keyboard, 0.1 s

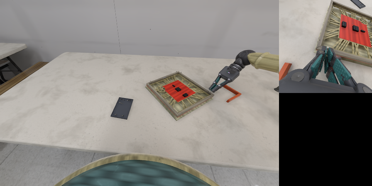R 476 449 496, -57 77 -29, -48 -3 88, 6. Base. Head 6 44. Camera 1263, 0 70 71, 100 0 0

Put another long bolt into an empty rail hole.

> f2 x6
